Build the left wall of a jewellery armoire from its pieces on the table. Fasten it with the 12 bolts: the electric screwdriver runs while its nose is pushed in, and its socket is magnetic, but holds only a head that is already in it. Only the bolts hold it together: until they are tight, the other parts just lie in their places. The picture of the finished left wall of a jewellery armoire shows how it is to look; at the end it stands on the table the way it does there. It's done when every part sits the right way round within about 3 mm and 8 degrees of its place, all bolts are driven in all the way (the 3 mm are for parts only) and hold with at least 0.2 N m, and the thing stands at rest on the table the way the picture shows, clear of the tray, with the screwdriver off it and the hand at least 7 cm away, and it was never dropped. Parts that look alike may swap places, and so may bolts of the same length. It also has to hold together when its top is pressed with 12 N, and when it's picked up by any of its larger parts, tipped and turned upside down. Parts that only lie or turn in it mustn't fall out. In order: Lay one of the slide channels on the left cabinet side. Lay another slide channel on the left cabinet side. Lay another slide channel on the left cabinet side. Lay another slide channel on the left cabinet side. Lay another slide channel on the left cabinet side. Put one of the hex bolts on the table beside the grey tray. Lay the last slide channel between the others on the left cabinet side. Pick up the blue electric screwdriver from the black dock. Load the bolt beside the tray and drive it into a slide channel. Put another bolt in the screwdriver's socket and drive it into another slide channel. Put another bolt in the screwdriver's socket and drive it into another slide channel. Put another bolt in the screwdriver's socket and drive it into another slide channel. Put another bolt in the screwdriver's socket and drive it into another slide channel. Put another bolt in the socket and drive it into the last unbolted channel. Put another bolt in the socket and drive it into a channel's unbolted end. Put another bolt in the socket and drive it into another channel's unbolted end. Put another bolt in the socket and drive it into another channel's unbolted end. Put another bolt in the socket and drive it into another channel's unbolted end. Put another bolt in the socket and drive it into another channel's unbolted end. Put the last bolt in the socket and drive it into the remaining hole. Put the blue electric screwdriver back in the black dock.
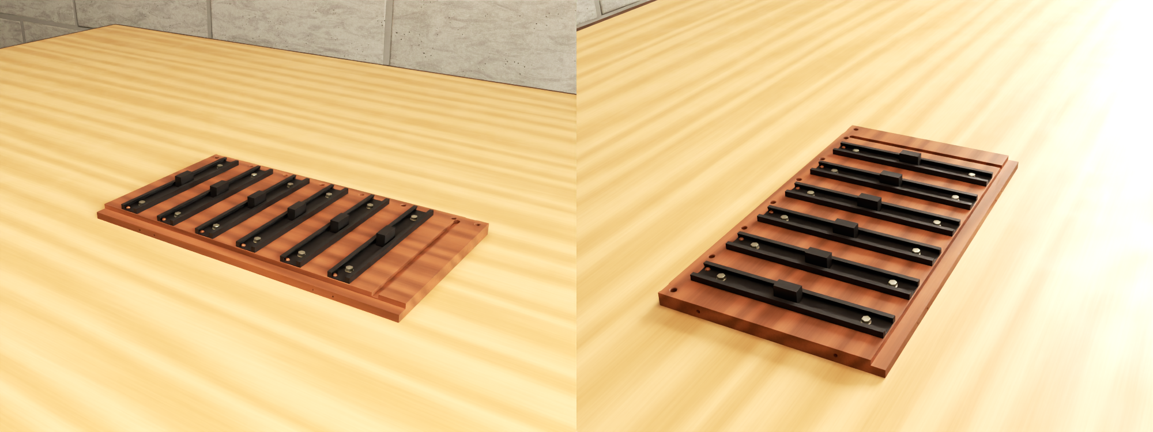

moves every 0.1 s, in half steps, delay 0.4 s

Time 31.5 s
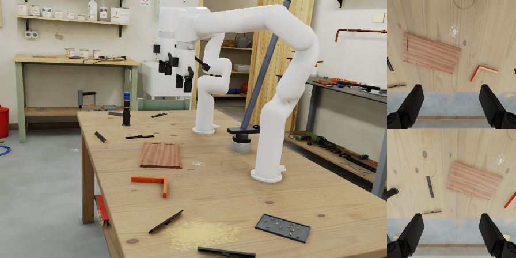C516 R472555672500600500536500407089e525502763 L495563612500600500536500407089e598502585

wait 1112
R496510505500502500500 L500504489
R488524509500506500460 L500510477500496500460
R479542518500522500460 L499520457500486500460
R474556525500544500460 L501530441500474500460
R470568529500566500500 L500540423500458500500
R468574529500580500460 L498542414500446500460
R469574527499588502460 L497546409500436500460
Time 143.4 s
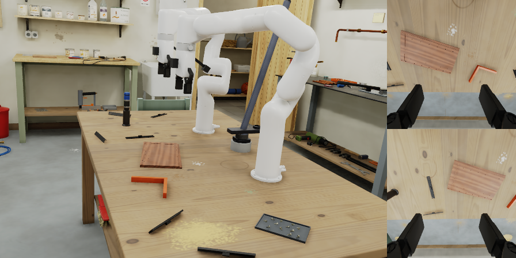C516 R470559673500600500532500405089e526503764 L495564609500600500538500408089e599502584

R472570524499588502460 L499548410500430500467
R473566522499590502460 L500548408499422502500
R475562523500590500500 L496544407499418502500
R475558521499588502500 L494540411500418500500
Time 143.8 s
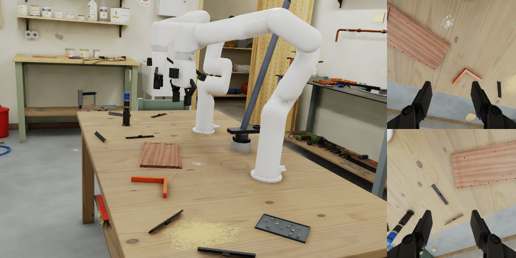C516 R465571678501600501490501400065e528503764 L495571595500600500562500421066e601503585

R474558525499588502500 L498538414500416500500
R475556523499588502500 L497538416497414501500
R477556521500588500500 L497540416497414501500
R477558521500588500500 L499540416500414500500
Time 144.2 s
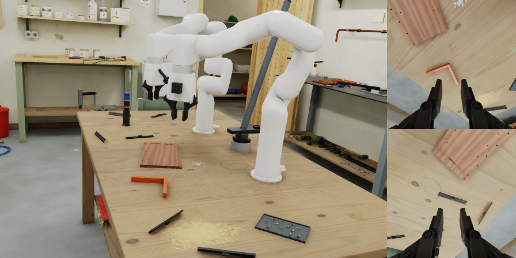C516 R458587684501600501425501434024e529502760 L494582573500600500597500474033e599502587

R477560523499590502500 L498536418500414500500
R475562523499590502500 L497536420500414500500
R472564524499588502500 L497536420497414501500
R470572525499590502500 L499538416497412501500
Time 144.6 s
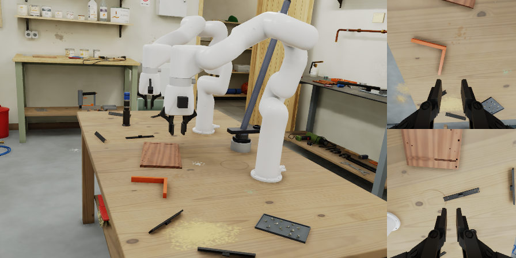C516 R453599688501600500400501493016e528501756 L493591555500600500593500536033e592501589

R470578525499586502500 L499536421499416502500
R478578520500572500500 L499536416500414500500
R488570510500554500500 L496536418500416500500
R496556505499534502500 L496540413498416499500
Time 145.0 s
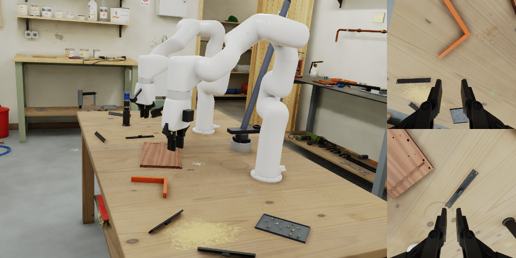C516 R448611693501600500413500549016e523501749 L493598539500600500559500581033e581501588

R499538502 L498542408497416501500
R498518499499502502500 L497544409499422502500
L500546413499428502500
L501550417498434499500e433542469
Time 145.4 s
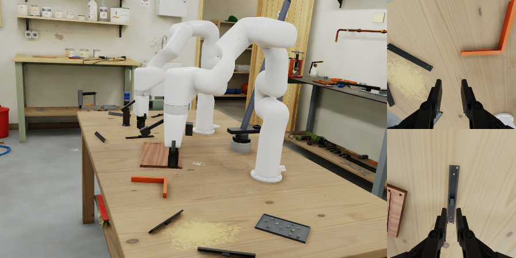C516 R443629697501600500454500589016e514502740 L492607520500600501491500600033e568503584

L502558426500442500500
L498562446499456502500
L501562462497466501500
L496548488499482502500
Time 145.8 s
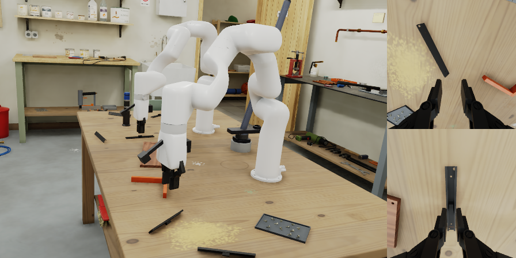C516 R443632697500600500456500590016e511503737 L492616500500600500438500578033e553510577

L497534497
L500520500
hold
L501500498498500499500
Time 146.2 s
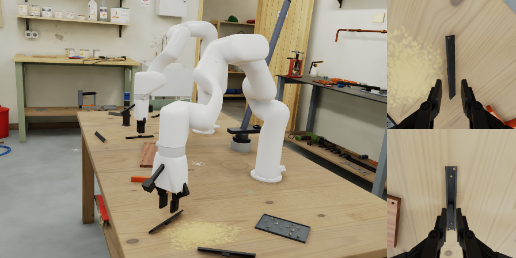C516 R443632697500600500456500590016e511503737 L492629490500600500417500556033e542519571

L501498498
L499500502500500500500
hold
hold
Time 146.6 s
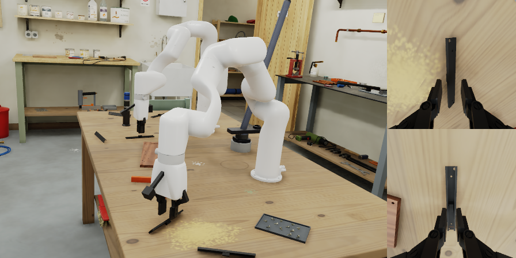C516 R443632697500600500456500590016e511503737 L492633490500600500416500555033e540521569

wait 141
L499500497
R500510500 L493500491
R499522497 L484500479
R500526500 L478504473
R496518499499500502484 L479510471
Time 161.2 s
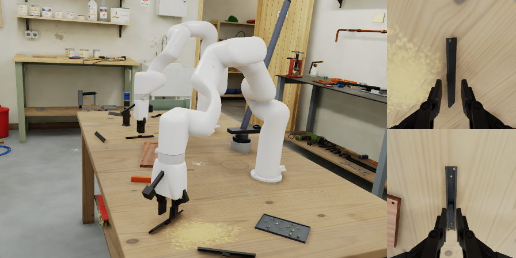C516 R443632697500600500456500590016e511503737 L492633490500600500416500555033e540521570

R498512499 L482516479
R501506498500500500500 L493520491
L496512500
L492504505
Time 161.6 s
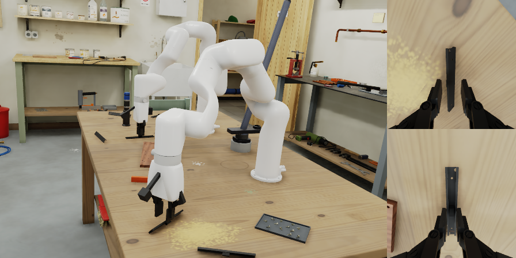C516 R443635697501600500456500590016e509504735 L490633487500600500416500555033e538524567

L491498507
L489496507
L491494507
L491496507
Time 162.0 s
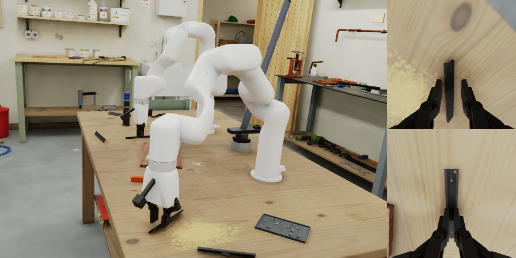C516 R443637697500600500456500590008e508504733 L486636484500600500416500555033e536528565

L491496507
L492496505
L492496505
L492498505
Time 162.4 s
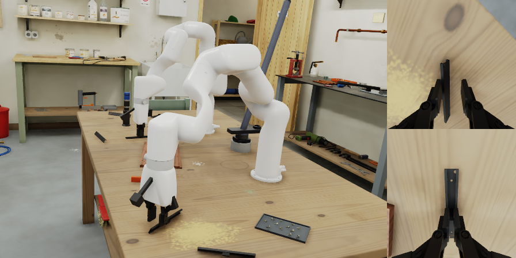C516 R443637697500600500456500590007e508504733 L484636485500600500416500555033e536528565

L492500505
L489500507
L499498508
L509490512
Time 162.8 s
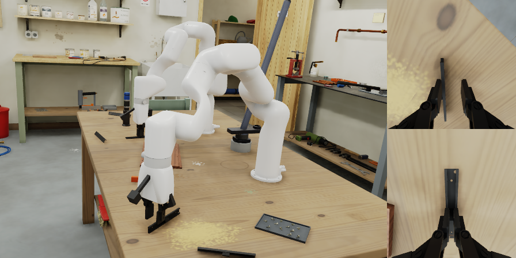C516 R443637697500600500456500590007e508504733 L483635486500600500416500555033e535528566

L522488515
L527492519500500500483
L525498518
L517498513
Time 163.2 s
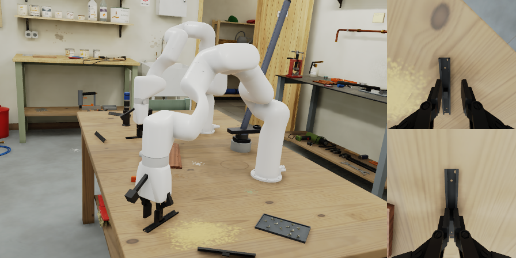C516 R443637697500600500456500590007e508504733 L481635487500600500416500555033e535527567

L508498507
hold
hold
hold
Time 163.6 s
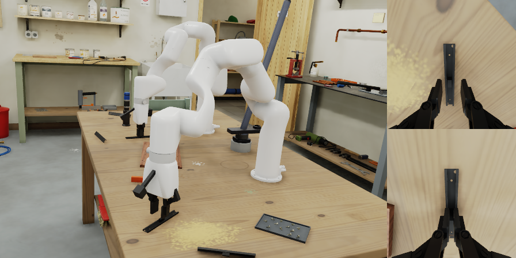C516 R443637697500600500456500590007e508504733 L486633491500600500416500555028e538523570

L500502500
hold
hold
hold
hold
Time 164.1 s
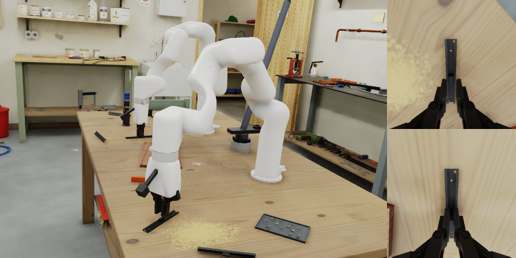C516 R443637697500600500456500590007e508504733 L487632492500600500416500555016e539522570

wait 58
R500498500
R500486500500498500500 L500510500
R500472500500494500500 L500522500
R501456498500478500500 L501526503
R504446495500456500500 L500516500500500500484
R512444485500438500500 L501508498
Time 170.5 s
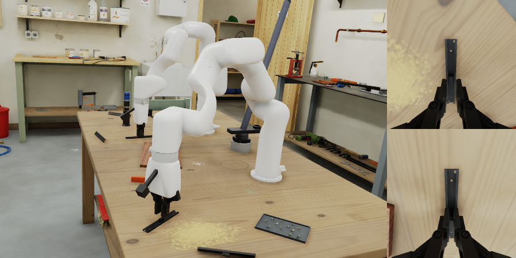C516 R443637697500600500456500590007e508504734 L487633492500600500416500555016e539522570

R522454474501426498500
R528466464501420498500
R530478460500418500500
R535488457500416500500
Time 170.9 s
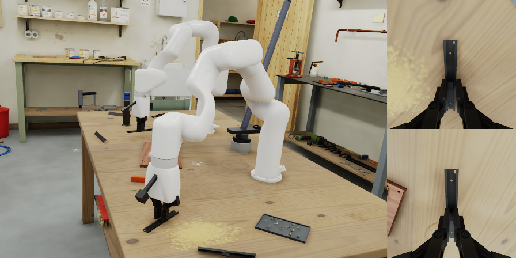C516 R444627696499600499436500577007e513502739 L487637492500600500416500555016e538524569

R533494461500418500500
R531496462500418500500
R531498462500418500500
R533500463500418500500
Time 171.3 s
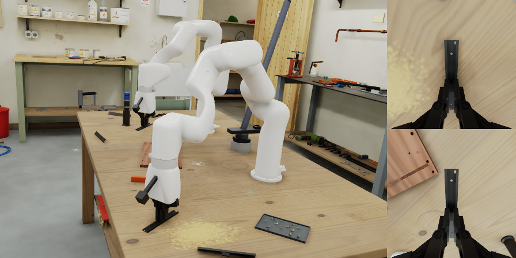C516 R450621688500600500404500528007e519501743 L487637492500600500416500555007e537524569

R535500462500416500500
R535500462500418500500
R533500461500418500500
R537500458500418500500
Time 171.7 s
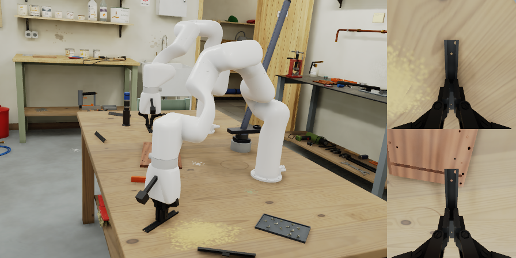C516 R456620681500600500403500475007e520501742 L487637492500600500416500555007e537524569

R538502454500418500500
R539512452500418500500
R538526454500424500500
R529540466500444500500
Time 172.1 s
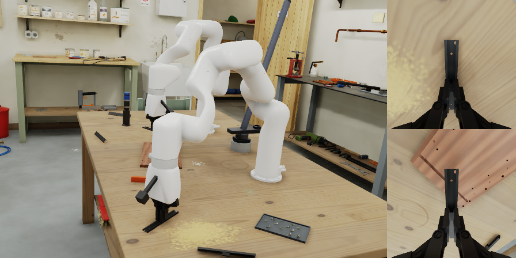C516 R464620672500600500442500418007e520501740 L487637492500600500416500555007e537524569

R518548479500464500500
R505544493500482500500
R501530498
R498514499
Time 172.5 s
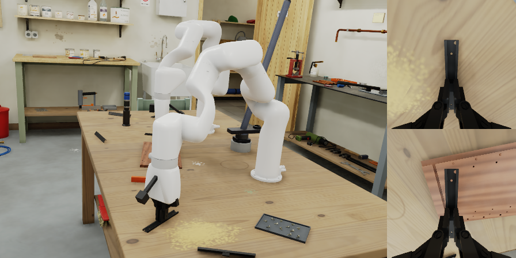C516 R472624662500600500496500400007e518502736 L487637492500600500416500555007e537524569

R500506500
R500500500
hold
hold
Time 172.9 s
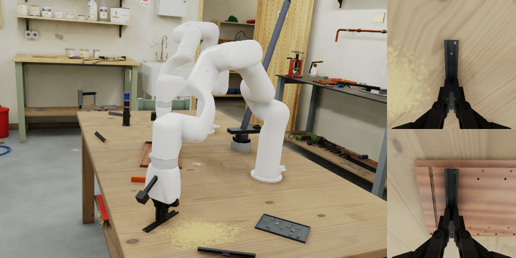C516 R473632660500600501508501400007e515504729 L487637492500600500416500555007e537524569

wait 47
R500504500
R499508502
R499508502
R499504502
R500504500
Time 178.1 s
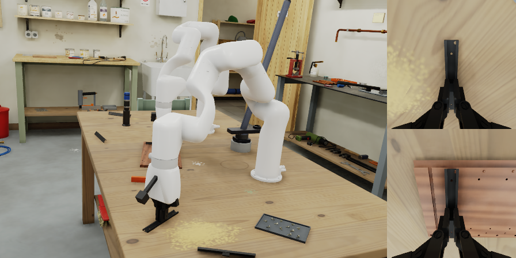C516 R473632661500600501508501400007e515504729 L487637492500600500416500555007e537524569

hold
R500504500
hold
R502504501
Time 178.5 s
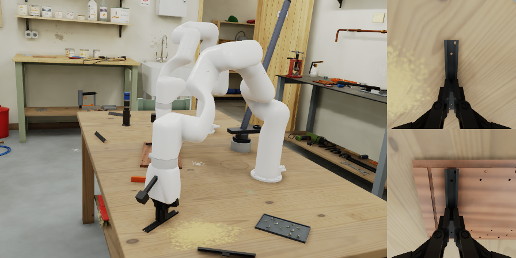C516 R473633661500600500508500400007e514504728 L487637492500600500416500555007e537524569

hold
R502502501e506500496
hold
hold
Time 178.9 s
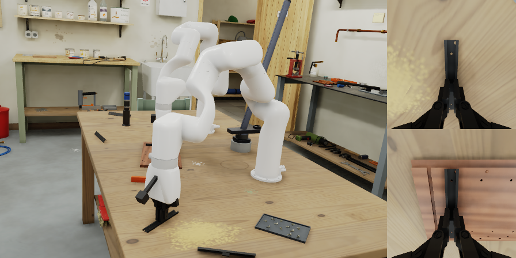C516 R473634661500600501508501400007e514505727 L487637492500600500416500555007e537524569

hold
hold
hold
hold
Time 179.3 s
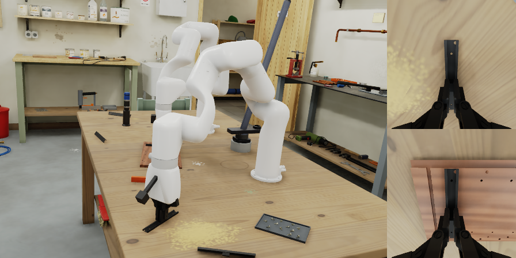C516 R473634661500600500508500400007e514505727 L487637492500600500416500555007e537524569

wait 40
R499502502500500500515 L500494500
R499502502500500500509 L500482500
R500496500 L499462502500502500500e507486515
R499482497 L497444508500506500500
R492462497500504500516 L495434526500510500500
R482448504500510500500 L496438556500514500500
R458444510500518500500 L494454585501518498500
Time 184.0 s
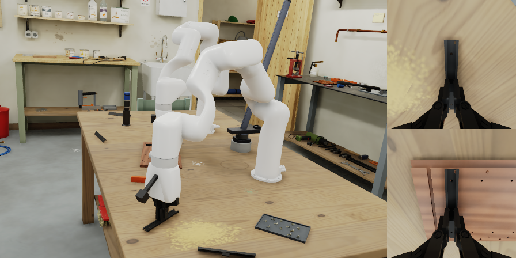C516 R473634661500600500508500400007e514505727 L487637492500600500416500555007e538523569

R432456518500526500500 L492478597501520498500
R410474524501532498500 L494496602501522498500
R399488527500536500500 L492502604500524500500
R401500525500538500500 L487498604500524500500
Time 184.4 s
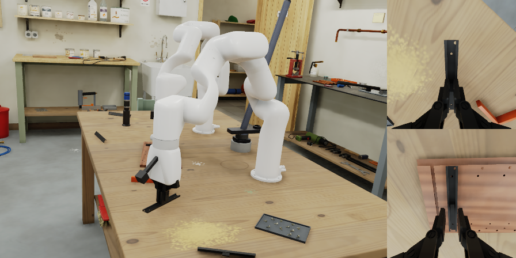C516 R472628661500600500505500400025e516503731 L487623498499600500420500560007e544516575

R404504524500540500500 L489500605501524498500
R406502525500542500500 L489500605500526500500
R401500525500546500500 L487500610500528500500
R402498524500544500500 L490500609501526498500
